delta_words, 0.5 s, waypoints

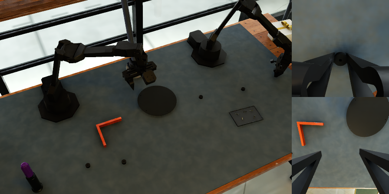R -28 1054 976, 2 100 -6, 88 2 48, 66. L 752 1298 1289, 0 100 0, 43 0 90, 20. Camera 1310, 0 76 65, 100 0 0

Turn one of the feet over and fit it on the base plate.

R right 10 down 22 near 8 tipaway 20 ccw 4 tipright 8 close 24 L left 23 up 32 near 10 tipnear 4 cw 3 tipleft 2 close 5
